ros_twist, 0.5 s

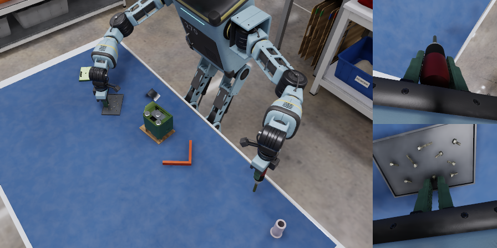R 592 -159 15, 0 0 -100, 63 77 0, 11. L 411 712 273, 0 0 -100, -99 -17 0, 37. Base. Camera 1018 1024 1329, -40 -48 -78, -78 63 1

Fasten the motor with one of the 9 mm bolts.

right_twist: {linear: {x: 0.000, y: 0.000, z: 0.000}, angular: {x: 0.00, y: 0.00, z: 0.00}}
right_gripper: {position: 0.000}
left_twist: {linear: {x: 0.000, y: 0.000, z: 0.000}, angular: {x: 0.00, y: 0.00, z: 0.00}}
left_gripper: {position: 0.027}
cmd_vel: {linear: {x: 0.000, y: 0.000}, angular: {z: 0.000}}
